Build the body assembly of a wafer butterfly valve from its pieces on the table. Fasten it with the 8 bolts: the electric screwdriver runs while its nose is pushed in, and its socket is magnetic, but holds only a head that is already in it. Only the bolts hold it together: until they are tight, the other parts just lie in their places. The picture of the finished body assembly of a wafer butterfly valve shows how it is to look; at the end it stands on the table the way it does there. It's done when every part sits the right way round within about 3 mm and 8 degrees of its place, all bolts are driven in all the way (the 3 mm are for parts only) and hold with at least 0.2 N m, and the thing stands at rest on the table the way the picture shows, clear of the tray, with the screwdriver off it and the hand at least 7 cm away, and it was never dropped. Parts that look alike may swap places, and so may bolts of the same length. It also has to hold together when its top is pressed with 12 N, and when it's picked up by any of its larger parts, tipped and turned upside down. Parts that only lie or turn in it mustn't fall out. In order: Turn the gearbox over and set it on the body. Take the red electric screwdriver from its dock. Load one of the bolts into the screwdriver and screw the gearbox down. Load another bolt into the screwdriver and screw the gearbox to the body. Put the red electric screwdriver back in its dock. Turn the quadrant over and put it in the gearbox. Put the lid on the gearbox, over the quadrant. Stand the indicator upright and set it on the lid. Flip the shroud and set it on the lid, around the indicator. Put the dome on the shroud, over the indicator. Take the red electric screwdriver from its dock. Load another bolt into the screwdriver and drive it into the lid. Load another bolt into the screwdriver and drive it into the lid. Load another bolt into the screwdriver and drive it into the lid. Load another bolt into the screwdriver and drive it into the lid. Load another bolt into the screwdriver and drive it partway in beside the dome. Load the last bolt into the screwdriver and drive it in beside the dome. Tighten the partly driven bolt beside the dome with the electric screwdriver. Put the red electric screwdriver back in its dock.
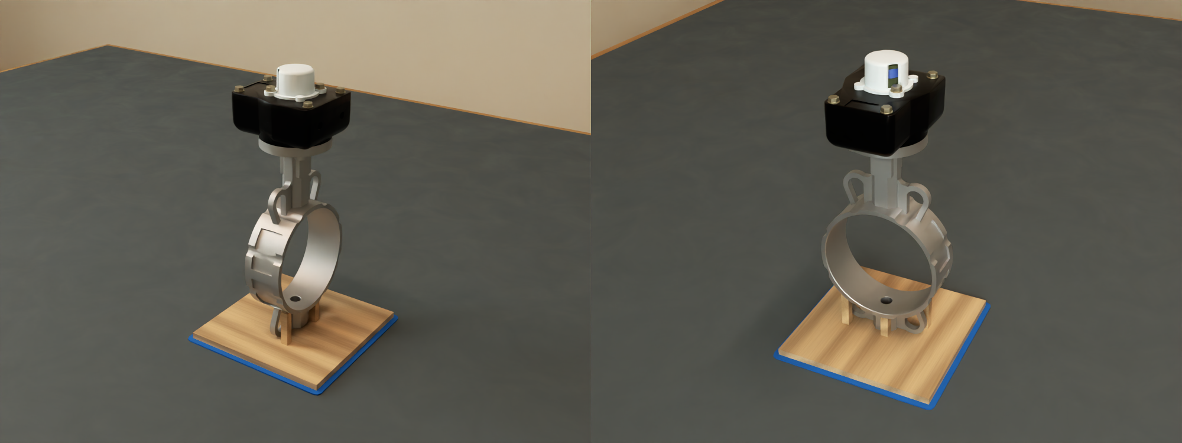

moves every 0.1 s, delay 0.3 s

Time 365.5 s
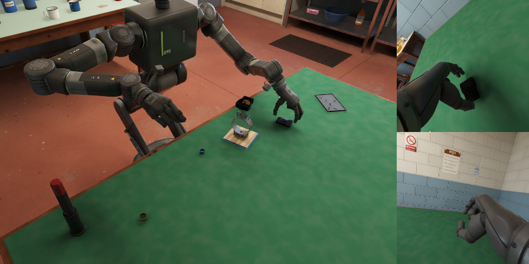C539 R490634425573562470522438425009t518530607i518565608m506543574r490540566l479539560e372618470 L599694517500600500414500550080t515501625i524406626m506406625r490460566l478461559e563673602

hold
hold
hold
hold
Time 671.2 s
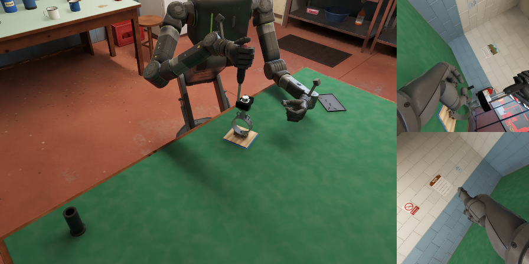C539 R555604488595492470470489405000t565595580i522546575m505542572r489541571l471549574e455656542 L587668496405477478478498598004t518467606i518440608m506456574r490460566l479461559e602682604

R500501501
R500498501
hold
hold
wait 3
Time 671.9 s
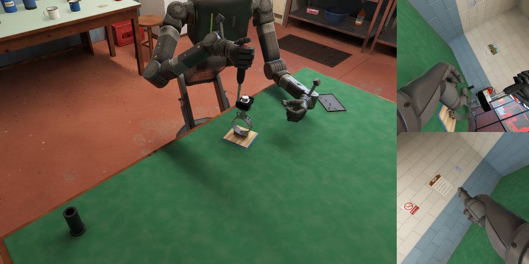C539 R555604488595493470470489405000t565595580i522546574m505542572r489541571l471549574e455656542 L587668496405477478478498598004t518467606i518440608m506456574r490460566l479461559e602682604

hold
hold
hold
hold
hold
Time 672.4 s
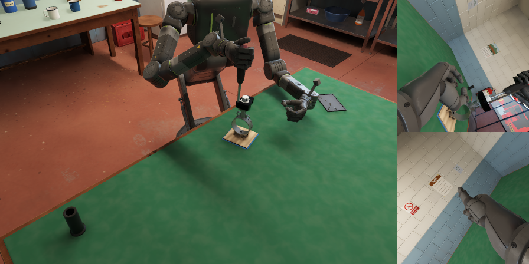C539 R555604488595492470470489405000t565595580i522546574m505542572r489541571l471549574e455656542 L587668496405477478478498598004t518467606i518440608m506456574r490460566l479461559e602682604

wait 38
R500497501
R500496501
hold
R500499502
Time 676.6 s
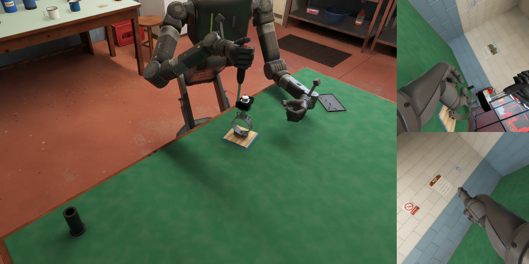C539 R555604488595492470470489405000t565595580i522546574m505542572r489541571l471549574e455656542 L587668496405477478478498598004t518467606i518440608m506456574r490460566l479461559e602682604

hold
R500500502
hold
R500500501
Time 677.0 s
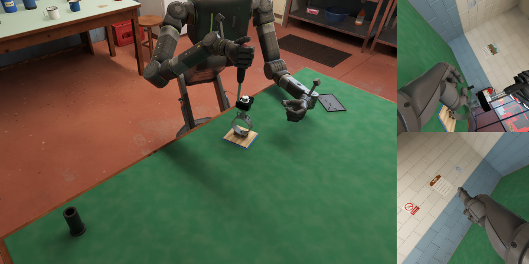C539 R555604488595492470470489405000t565595580i522546574m505542572r489541571l471549574e455656542 L587668496405477478478498598004t518467606i518440608m506456574r490460566l479461559e602682604

hold
R500500501
hold
R501501501
R500498501
R500498501
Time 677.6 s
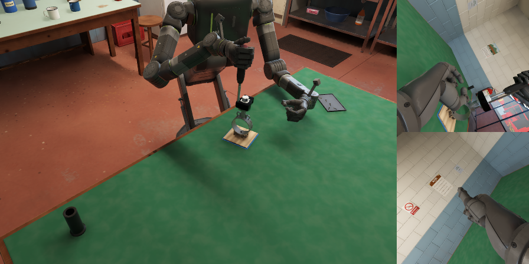C539 R555604488595492470470488405000t565595580i522546574m505542572r489541571l471549574e455656543 L587668496405477478478498598004t518467606i518440608m506456574r490460566l479461559e602682604

hold
hold
hold
hold
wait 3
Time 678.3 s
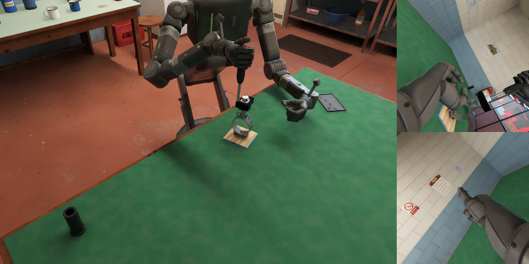C539 R555604488595492470470489405000t565595580i522546574m505542572r489541571l471549574e455656542 L587668496405477478478498598004t518467606i518440608m506456574r490460566l479461559e602682604

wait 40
R501497501
R501496501
R500495501
hold
hold
hold
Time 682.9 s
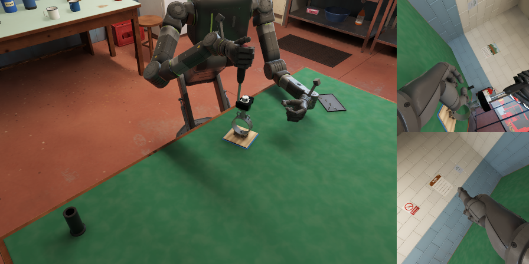C539 R555604488595492470470489405000t565595580i522546574m505542572r489541571l471549574e456656542 L587668496405477478478498598004t518467606i518440608m506456574r490460566l479461559e602682604

R500499501
hold
R501500501
hold
R500500502
R500500502
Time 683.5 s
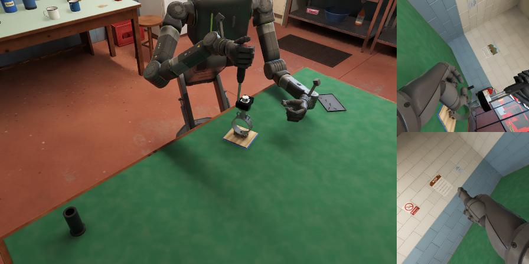C539 R555603488595492470470489405000t565595580i522546574m505542572r489541571l471549574e456656542 L587668496405477478478498598004t518467606i518440608m506456574r490460566l479461559e602682604

hold
R500499501
R500500501
hold
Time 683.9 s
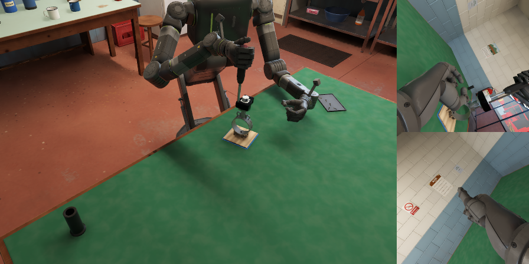C539 R555604488595492470470489405000t565595580i522546574m505542572r489541571l471549574e456656543 L587668496405477478478498598004t518467606i518440608m506456574r490460566l479461559e602682604

R500500502
R500498501m500501496
hold
hold
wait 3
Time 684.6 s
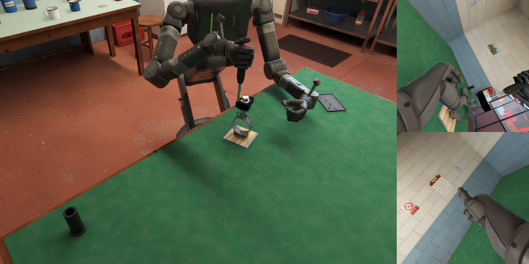C539 R555604488595493470470489405000t565595580i522546574m505542572r489541571l471549574e456656542 L587668496405477478478498598004t518467606i518440608m506456574r490460566l479461559e602682604

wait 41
R500498502
R500497502
R499496502
R499496502i501500497
hold
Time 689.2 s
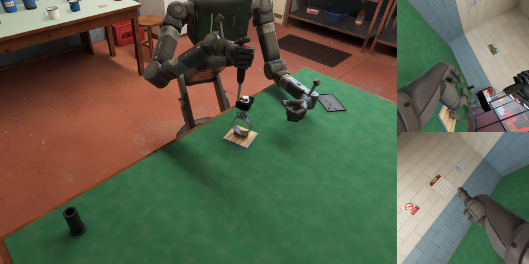C539 R555604488595492470470489405000t565595580i522546574m505542572r489541571l471549574e456657543 L587668496405477478478498598004t518467606i518440608m506456574r490460566l479461559e602682604

hold
Ri500500497
R500499501
R500500501r500500497
hold
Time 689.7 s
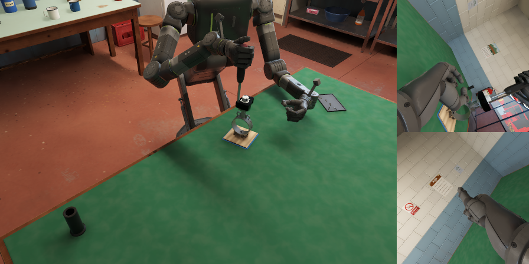C539 R554603488595492470470489405000t565595580i522546574m505542571r489541571l471549574e455656542 L587668496405477478478498598004t518467606i518440608m506456574r490460566l479461559e602682604

R500500501
hold
hold
R500499502
hold
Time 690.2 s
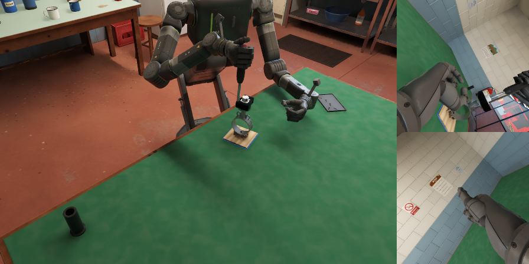C539 R554604488595492470470489405000t565595580i522545574m505541571r489540571l471549574e455657543 L587668496405477478478498598004t518467606i518440608m506456574r490460566l479461559e602682604

R500500502
hold
R501500501
R501501501
R500498501
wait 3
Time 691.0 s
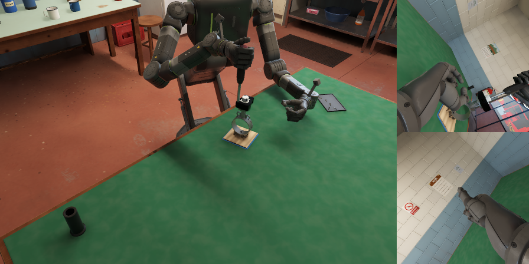C539 R555604488595492470470488405000t565595580i522545574m505541571r489540571l471549574e455657543 L587668496405477478478498598004t518467606i518440608m506456574r490460566l479461559e602682604

hold
hold
hold
hold
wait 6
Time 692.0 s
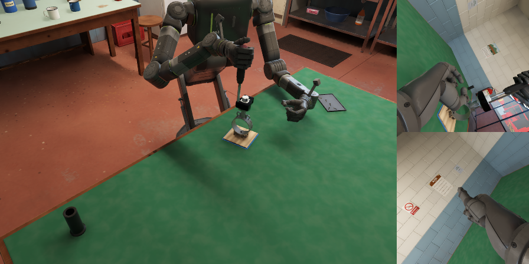C539 R554604488595492470470489405000t565595580i522545574m505541571r489540571l471549574e455657543 L587668496405477478478498598004t518467606i518440608m506456574r490460566l479461559e602682604

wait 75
R500499501 L502498502500500499500
R501501501 L507495505499501497500
R501502501 L515495509498502494500
R501504501 L525499514497504491500
R500505501 L533505518497506487500
L537509519496507483500
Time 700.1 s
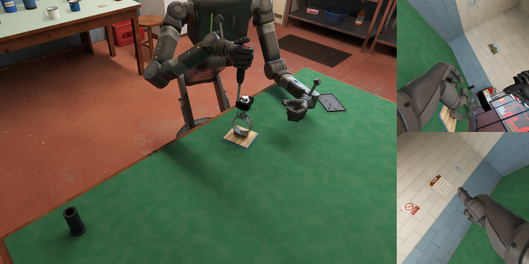C539 R554604488595492470470488405000t565595580i522545574m505541571r489540571l471549574e455657543 L588667497405478479478499598004t518467606i518440608m506456574r490460566l479461559e603682605

Rm500501496 L537509519495508481500
R500503500 L536509519495508480500
L535508519495509479500
L534507518495509479500
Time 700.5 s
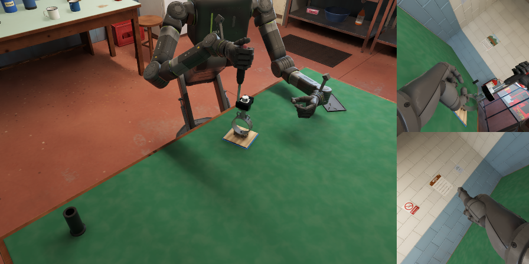C539 R555605489595493470470488405000t565595580i522545574m505541571r489540571l471549574e455657543 L600669504401494486486506599004t518467606i518440608m506456574r490460566l479461559e613678605

L532506518495509479500
R499503501 L531507518495509478500
Ri500500497 L531507517495509478500
L531506517495509478500
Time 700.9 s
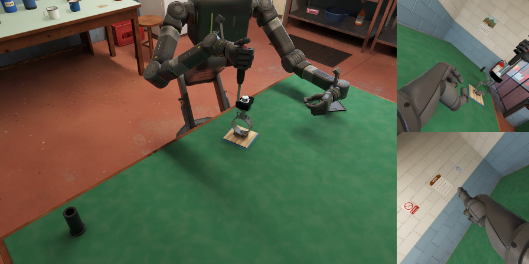C539 R555605488595493470470488405000t565595580i522545574m505541571r489540571l471549574e455657543 L615675512402522497501515599004t518467606i518440608m506456574r490460566l479461559e625669604

R499503500 L530506517495509478500
L529507518494509478500
R499503500 L529508518494509478500
L530508519495509478500
